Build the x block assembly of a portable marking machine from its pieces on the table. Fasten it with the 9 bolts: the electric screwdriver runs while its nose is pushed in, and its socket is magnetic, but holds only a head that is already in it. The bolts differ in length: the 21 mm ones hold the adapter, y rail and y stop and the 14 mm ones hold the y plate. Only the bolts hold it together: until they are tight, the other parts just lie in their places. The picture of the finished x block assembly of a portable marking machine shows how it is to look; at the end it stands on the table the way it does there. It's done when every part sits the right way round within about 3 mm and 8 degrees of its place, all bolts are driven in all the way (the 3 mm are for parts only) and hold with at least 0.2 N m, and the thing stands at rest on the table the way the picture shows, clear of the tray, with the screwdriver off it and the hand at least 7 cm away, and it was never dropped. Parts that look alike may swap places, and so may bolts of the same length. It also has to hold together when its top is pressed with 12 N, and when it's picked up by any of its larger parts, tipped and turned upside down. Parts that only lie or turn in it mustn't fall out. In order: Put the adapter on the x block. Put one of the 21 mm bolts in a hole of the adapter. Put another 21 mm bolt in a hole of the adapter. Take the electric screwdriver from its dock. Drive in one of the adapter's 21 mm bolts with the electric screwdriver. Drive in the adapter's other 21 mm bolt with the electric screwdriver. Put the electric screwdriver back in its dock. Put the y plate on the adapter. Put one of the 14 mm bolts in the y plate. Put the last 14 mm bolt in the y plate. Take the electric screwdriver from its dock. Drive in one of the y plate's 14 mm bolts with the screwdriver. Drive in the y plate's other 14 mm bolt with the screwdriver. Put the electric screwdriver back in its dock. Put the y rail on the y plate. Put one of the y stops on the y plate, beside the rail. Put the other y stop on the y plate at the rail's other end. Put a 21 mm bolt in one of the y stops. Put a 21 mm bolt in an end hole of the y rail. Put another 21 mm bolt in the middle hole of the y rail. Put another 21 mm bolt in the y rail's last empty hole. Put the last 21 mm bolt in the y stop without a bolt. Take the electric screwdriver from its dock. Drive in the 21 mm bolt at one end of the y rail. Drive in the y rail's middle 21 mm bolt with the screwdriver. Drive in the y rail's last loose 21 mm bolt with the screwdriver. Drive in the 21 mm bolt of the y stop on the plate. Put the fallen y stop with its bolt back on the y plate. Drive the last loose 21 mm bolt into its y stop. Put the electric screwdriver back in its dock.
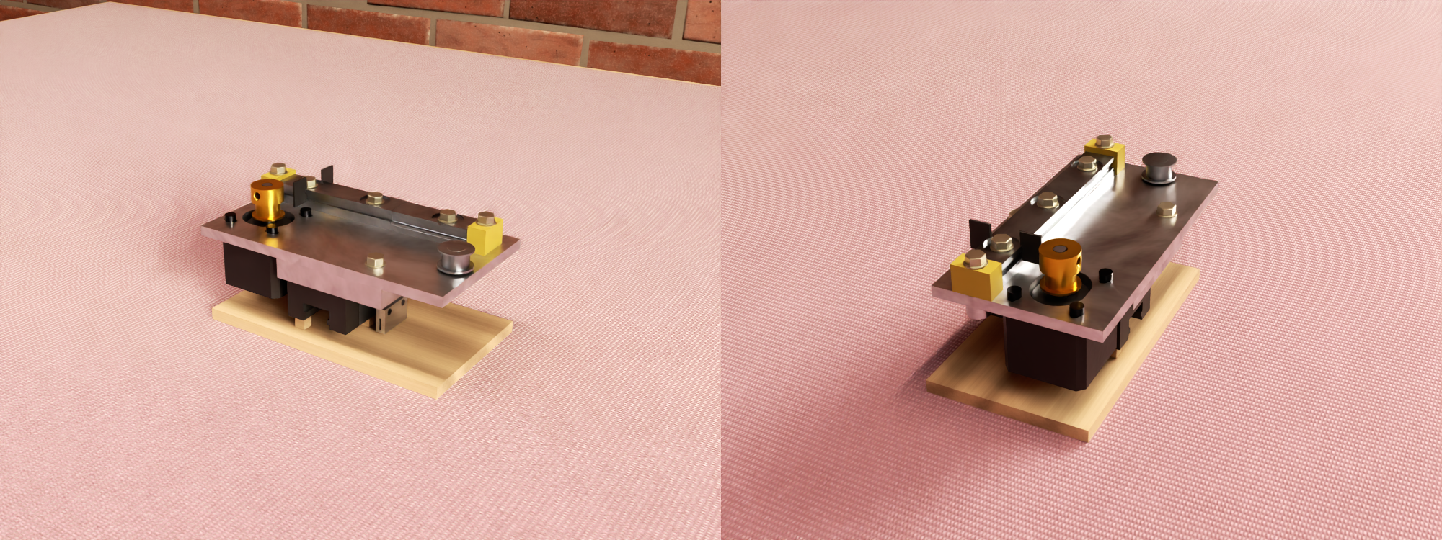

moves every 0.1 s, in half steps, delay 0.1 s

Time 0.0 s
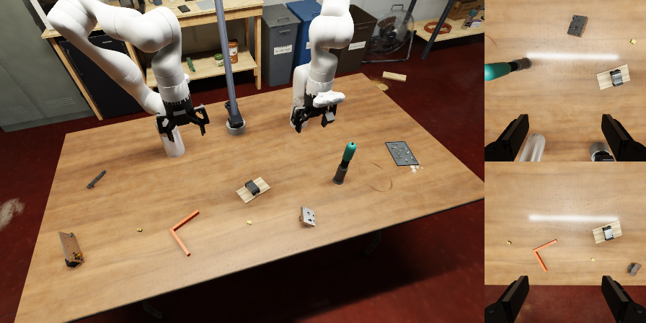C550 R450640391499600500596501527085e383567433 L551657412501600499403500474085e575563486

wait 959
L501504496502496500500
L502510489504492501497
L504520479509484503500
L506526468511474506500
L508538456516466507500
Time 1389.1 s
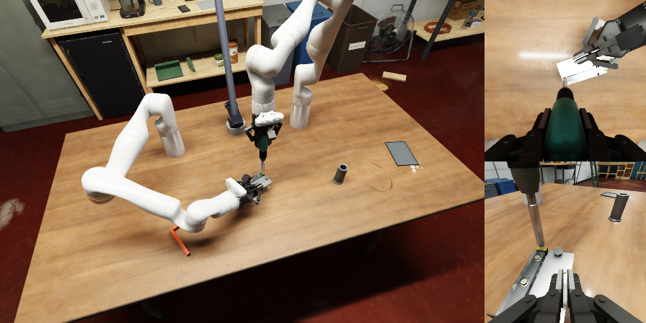C550 R505719397565541564570500429005e380663365 L510676415501600498403501474035e566569465

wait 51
L500502500
L500506500
L500512500
L500514500
L502512500
L502512500
hold
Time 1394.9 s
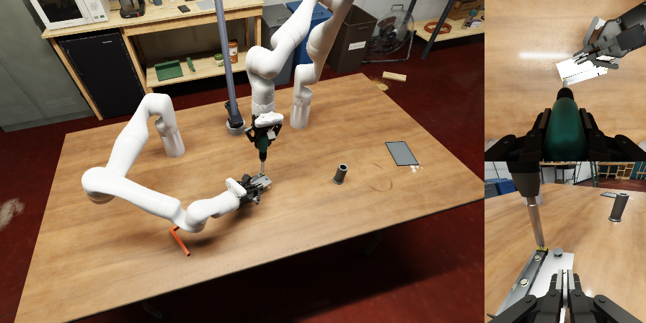C550 R505719397565541564570500429005e380663365 L510677415501600498403501474035e566569464

L500512502
hold
L502512500
L502512500
L502512500
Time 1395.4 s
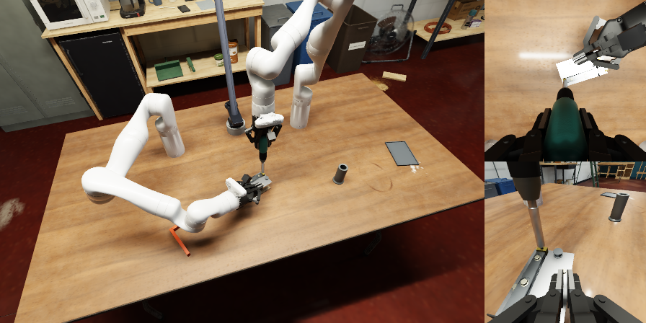C550 R505719397565541564570500429005e380663365 L510678415501600498403500474035e566569464

hold
L500512500
hold
hold
L502512502
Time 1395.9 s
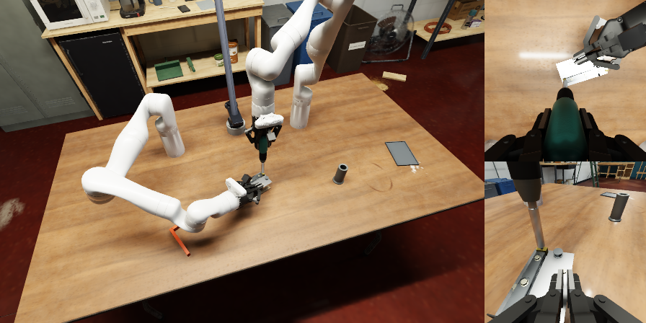C550 R505719397565541564570500429005e380663365 L510678415501600498403501474035e565570464

hold
hold
hold
L500512500
hold
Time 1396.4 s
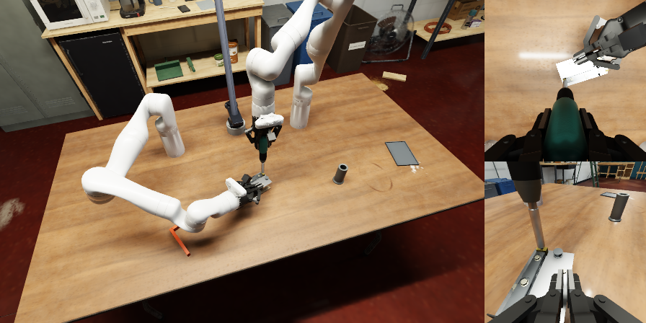C550 R505719397565541564570500429005e380663365 L510678415501600498403500474035e566570464

L502514500
hold
hold
hold
hold
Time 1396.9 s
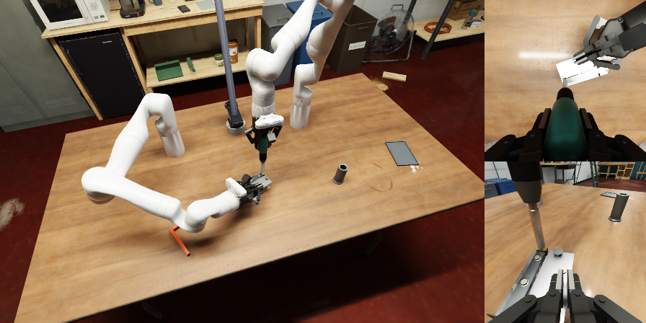C550 R505719397565541564570500429005e380663365 L510678415501600498403501474035e566570464

L502514500
hold
hold
hold
hold
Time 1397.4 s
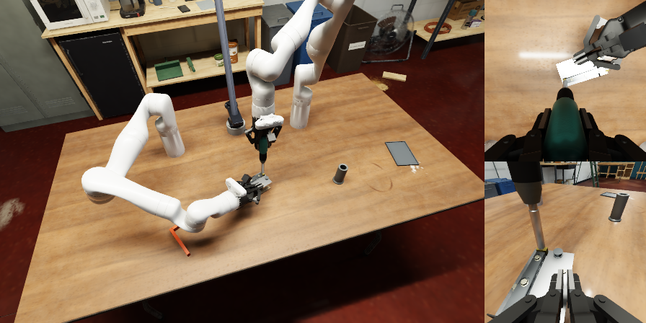C550 R505719397565541564570500429004e380663365 L510678415501600499403501474035e566570463

hold
hold
L502514500
hold
hold
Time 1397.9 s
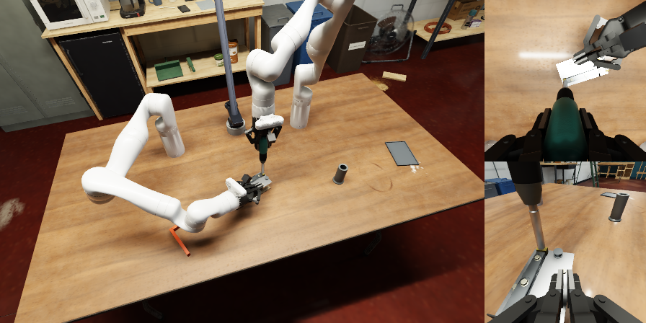C550 R505719397565541564570500429004e380663365 L510679415501600498403501474035e566570463

hold
hold
hold
hold
hold
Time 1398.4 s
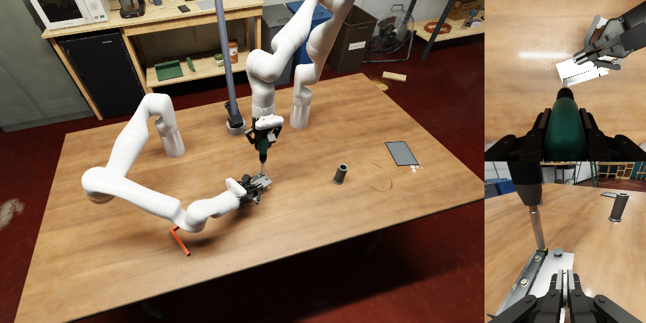C550 R505719397565541564570500429004e380663365 L510679415501600499403501474035e566570463

hold
L500512500
hold
L502512500
L502514500
